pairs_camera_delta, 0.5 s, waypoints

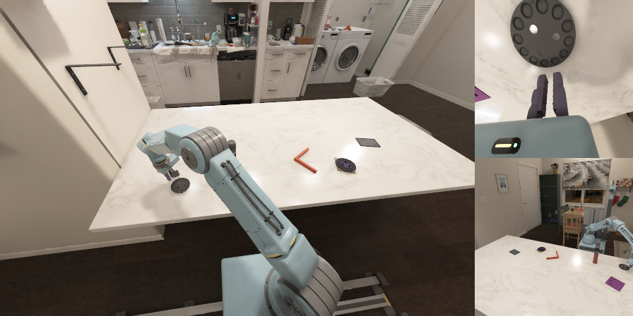R -316 91 748, 6 73 68, -43 63 -64, 10. Base. Camera 1397, 0 -71 -70

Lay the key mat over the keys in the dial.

position x=+7 y=+19 z=+18 rotation rx=+1.4 ry=-2.8 rz=+2.2 | base forward=+0 left=+0 turn_left=+0.0
